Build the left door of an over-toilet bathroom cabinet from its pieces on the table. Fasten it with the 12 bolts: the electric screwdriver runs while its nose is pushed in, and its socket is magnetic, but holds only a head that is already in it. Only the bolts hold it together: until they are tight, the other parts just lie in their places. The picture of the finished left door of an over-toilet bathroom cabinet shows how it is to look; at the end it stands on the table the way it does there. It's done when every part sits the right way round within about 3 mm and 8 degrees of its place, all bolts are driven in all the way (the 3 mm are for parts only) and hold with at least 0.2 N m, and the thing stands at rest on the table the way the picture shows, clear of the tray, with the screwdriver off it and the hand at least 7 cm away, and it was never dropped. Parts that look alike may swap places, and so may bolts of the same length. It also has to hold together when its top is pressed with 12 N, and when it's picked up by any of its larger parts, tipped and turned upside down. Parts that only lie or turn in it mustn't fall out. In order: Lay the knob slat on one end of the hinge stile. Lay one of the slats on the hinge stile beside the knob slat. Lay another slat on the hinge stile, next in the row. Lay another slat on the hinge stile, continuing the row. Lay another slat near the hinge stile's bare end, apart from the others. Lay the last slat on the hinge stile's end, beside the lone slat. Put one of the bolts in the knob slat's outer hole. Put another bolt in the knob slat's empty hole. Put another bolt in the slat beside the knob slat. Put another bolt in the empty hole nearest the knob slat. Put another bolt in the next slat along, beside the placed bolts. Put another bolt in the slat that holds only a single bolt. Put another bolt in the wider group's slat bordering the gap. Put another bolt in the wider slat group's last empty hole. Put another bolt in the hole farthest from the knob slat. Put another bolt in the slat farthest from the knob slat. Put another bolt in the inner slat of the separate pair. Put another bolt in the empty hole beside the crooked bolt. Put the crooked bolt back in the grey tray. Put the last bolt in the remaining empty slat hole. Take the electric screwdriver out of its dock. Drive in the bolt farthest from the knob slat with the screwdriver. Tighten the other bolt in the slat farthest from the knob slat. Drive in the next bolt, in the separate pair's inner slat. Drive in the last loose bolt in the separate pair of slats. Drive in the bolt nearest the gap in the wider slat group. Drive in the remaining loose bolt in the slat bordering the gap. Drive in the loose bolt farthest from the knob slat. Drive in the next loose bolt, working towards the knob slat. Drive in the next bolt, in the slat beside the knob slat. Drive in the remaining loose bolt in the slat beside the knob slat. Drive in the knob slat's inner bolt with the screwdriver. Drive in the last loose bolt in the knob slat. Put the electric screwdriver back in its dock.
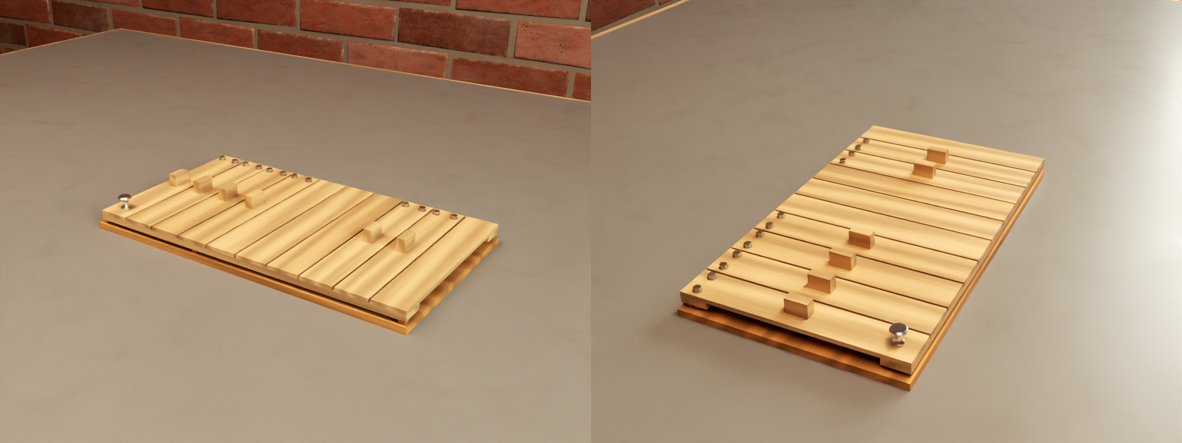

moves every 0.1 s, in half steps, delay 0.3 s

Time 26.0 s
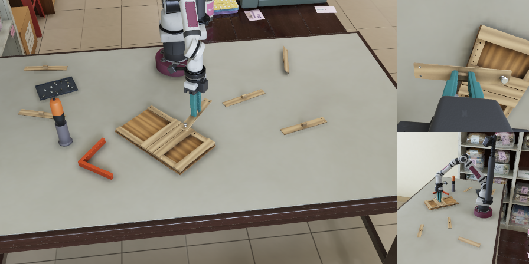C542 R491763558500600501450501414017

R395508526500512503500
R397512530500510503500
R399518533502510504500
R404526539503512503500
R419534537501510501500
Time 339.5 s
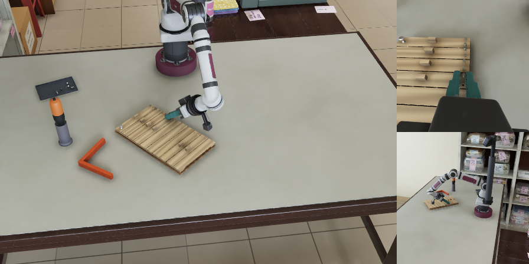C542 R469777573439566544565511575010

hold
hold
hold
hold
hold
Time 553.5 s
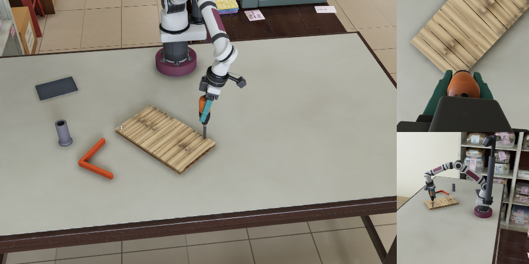C542 R499754545474597501505500600037

hold
R499506499
hold
hold
hold
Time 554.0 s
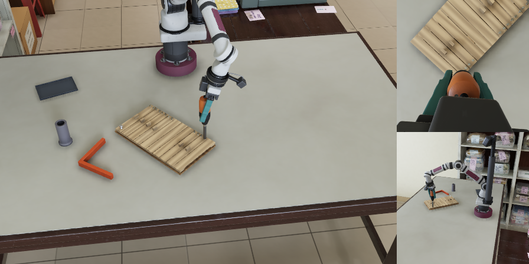C542 R499754545474597501505500600037

hold
hold
R500506500
hold
hold
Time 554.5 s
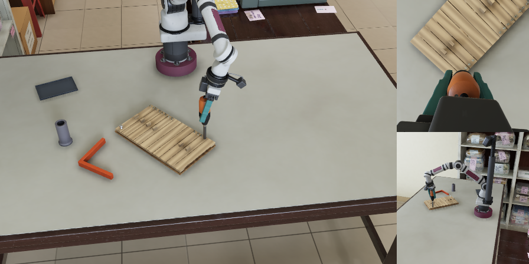C542 R499754545474597501505500600037

hold
hold
hold
hold
hold
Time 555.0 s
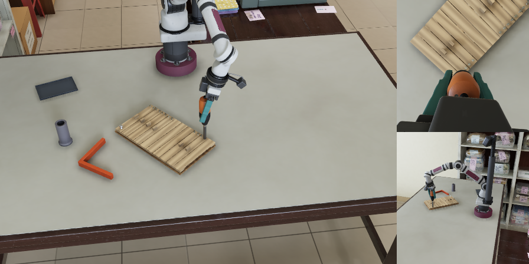C542 R500754545474597501505500600037

R500506500
hold
R499506499
hold
hold
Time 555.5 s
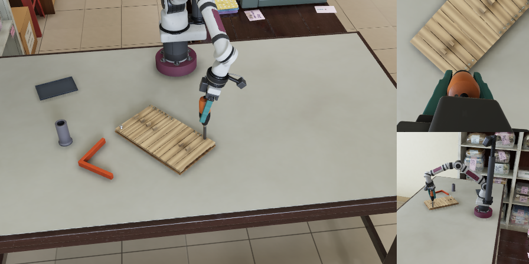C542 R500754545474597501505500600037

R500506500499500501500
hold
hold
hold
hold
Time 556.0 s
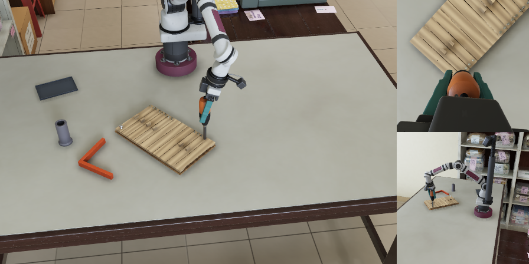C542 R500755545474597501505500600037

hold
hold
hold
R499508499
hold
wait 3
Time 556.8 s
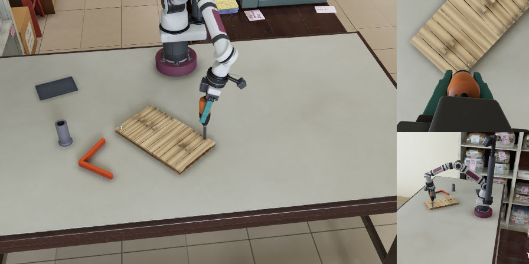C542 R500755545474597501505500600037

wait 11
R500500500499500501500
R503494503499500504500
R509494502496500510500
R514496505494500519500
R520496508492500523500
R524498509491500524500
R527500509490500526500
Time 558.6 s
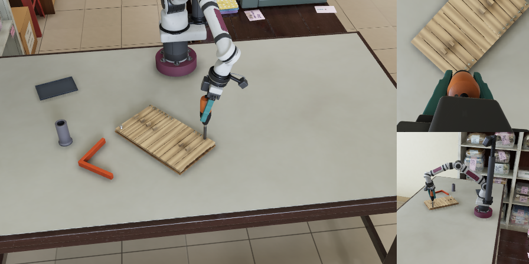C542 R500754545470596500505502600037

R527502509490500526500
R526502507490500523500
R521502506491500522500
R517500505495500514500
R511496502496500507500
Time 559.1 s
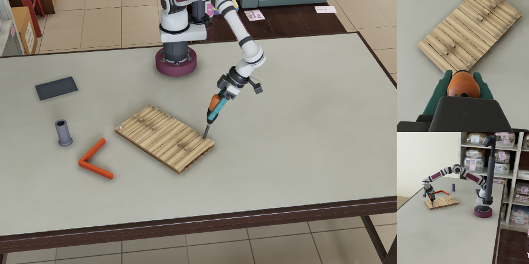C542 R506754547447585492503511599037

R501490499499500499500
R494484497503500494500
R490484499504500490500
R487488499505500488500
R477488498506500481500
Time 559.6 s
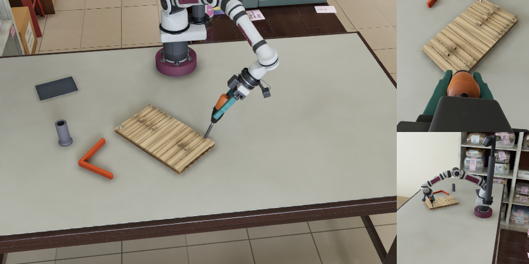C542 R510754548438578489502516599037

R465488500510500471500
R459490500513500465500
R457494499513500465500
R464498497510500471500
R474500498506500479500
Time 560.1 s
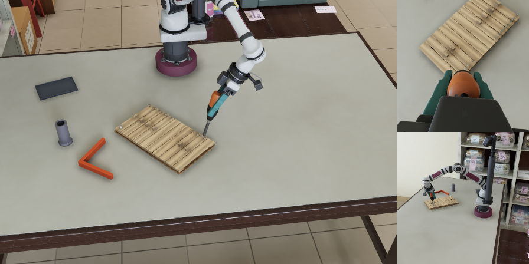C542 R504751548452587493504510599037

R486500498
hold
R500498500500500500500
hold
hold
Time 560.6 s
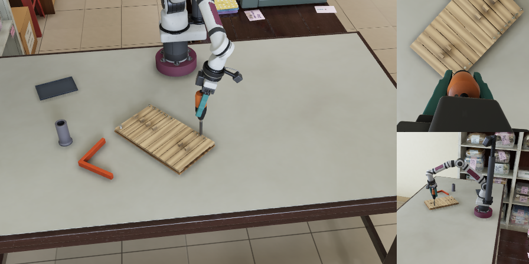C542 R496751548473596500505501600037

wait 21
R499502501
R497506503501500499500
R499506501
R499506501
R500506500
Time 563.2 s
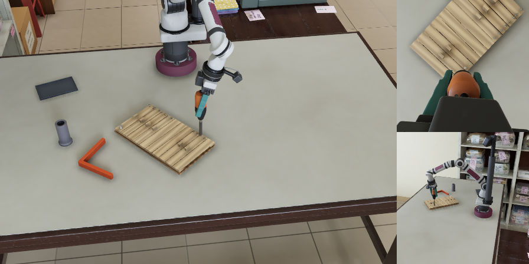C542 R496751548473596500505501600037

R500506500
R500506500
R500508500
R500508500
hold
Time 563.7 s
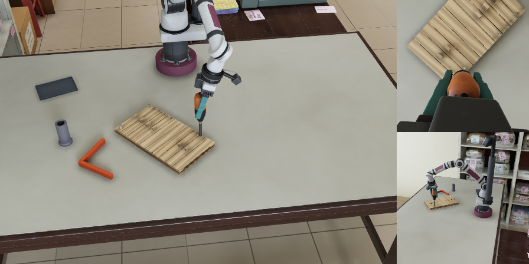C542 R496753548474597501505500600037

R500506500
hold
hold
hold
hold
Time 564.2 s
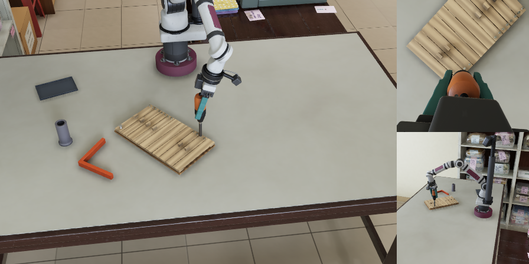C542 R496754548474597501505500600037

hold
hold
hold
hold
hold
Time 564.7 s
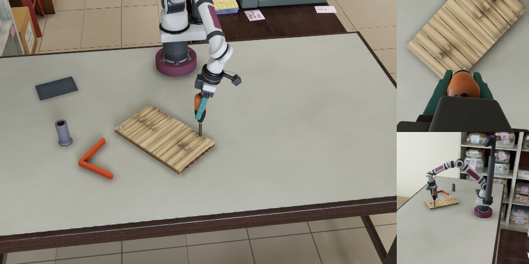C542 R496754548474597501505500600037

hold
hold
hold
hold
hold
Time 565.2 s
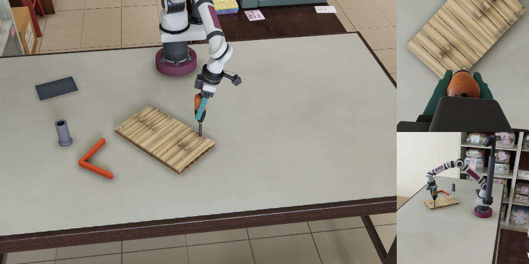C542 R496754548474597501505500600037

hold
hold
R499506501
hold
R500504500
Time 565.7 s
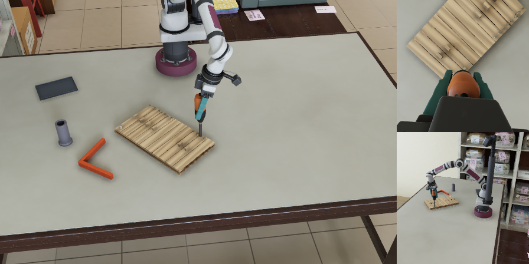C542 R496754548474597501505500600037

R500504500
hold
hold
hold
hold
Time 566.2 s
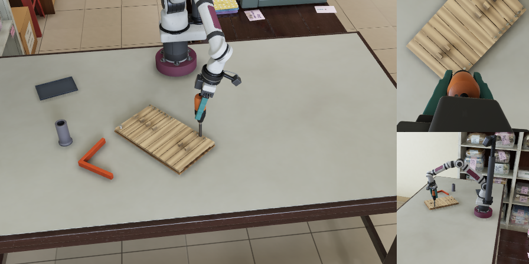C542 R496754548474597501505500600037

hold
R500506500
hold
hold
hold
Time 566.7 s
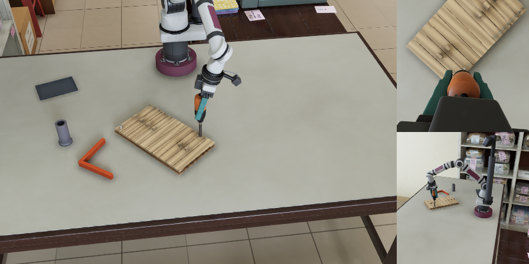C542 R496754548474597501505500600037

hold
hold
R499506501
hold
hold
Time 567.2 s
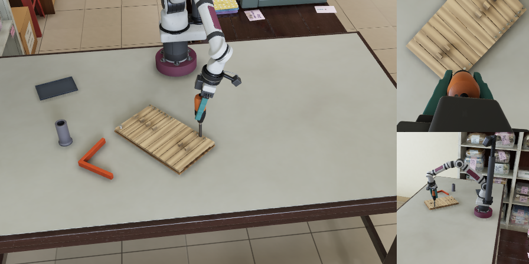C542 R496754548474597501505500600037

R500506500
hold
hold
hold
hold
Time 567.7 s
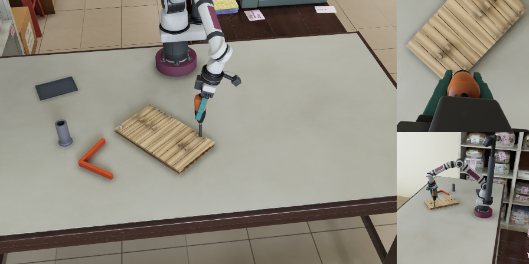C542 R496754548474597501504500600037

hold
hold
hold
R500506500
hold
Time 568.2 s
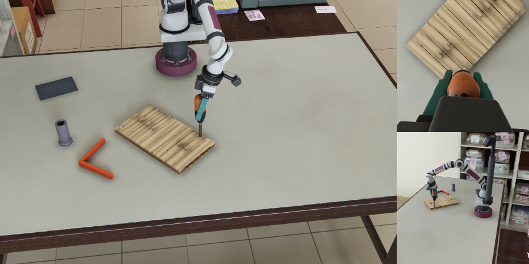C542 R496755548474597501505500600037

hold
hold
R500508500
hold
hold
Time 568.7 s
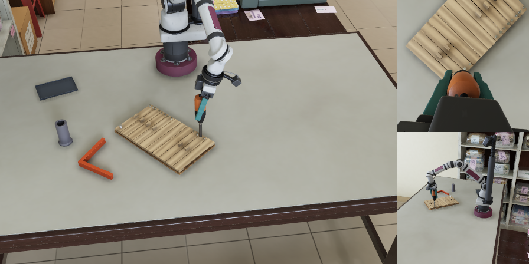C542 R496755548474597501505500600037

hold
hold
hold
hold
hold
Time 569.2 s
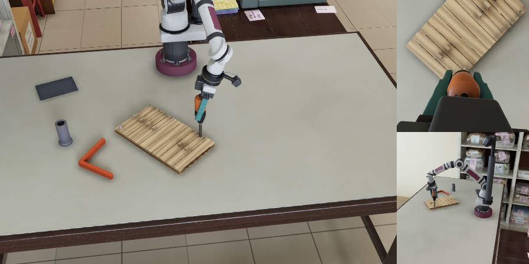C542 R496755548474597501505500600037

hold
hold
hold
hold
hold
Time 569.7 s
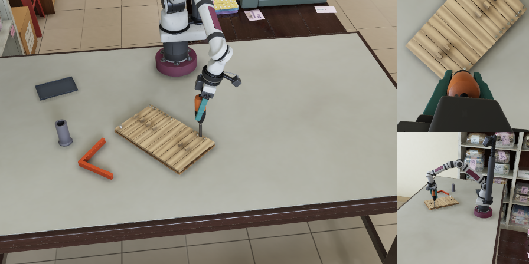C542 R496755548474597501505500600037

hold
hold
R501502501
R501496501500500503500
R506494503498500509500
